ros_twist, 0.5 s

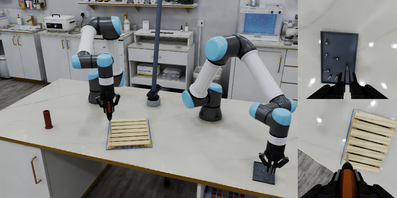R 550 -63 209, 1 2 -100, -62 78 0, 31. L 590 782 49, 1 -1 -100, -6 100 -1, 8. Camera 1807 642 905, -85 -32 -41, -34 94 -2

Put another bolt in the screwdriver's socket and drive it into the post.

right_twist: {linear: {x: -0.002, y: -0.001, z: -0.020}, angular: {x: 0.00, y: 0.00, z: 0.00}}
right_gripper: {position: 0.021}
left_twist: {linear: {x: 0.001, y: 0.000, z: -0.034}, angular: {x: 0.00, y: 0.00, z: 0.00}}
left_gripper: {position: 0.009}
